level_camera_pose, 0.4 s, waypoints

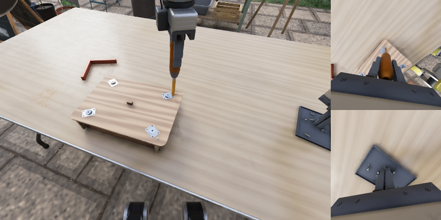R 519 420 270, 0 100 0, 30 0 -96, 2. L 27 222 347, 0 100 0, 17 0 -99, 30. Base. Head 0 52. Camera 435, 0 79 62, 100 0 0
R630605318500600500530500404002 L507556337500600500517500401030 B500500500 E500500

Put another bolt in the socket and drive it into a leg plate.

R630606318500600500531500405000 L507556337500600500518500402000 E499500
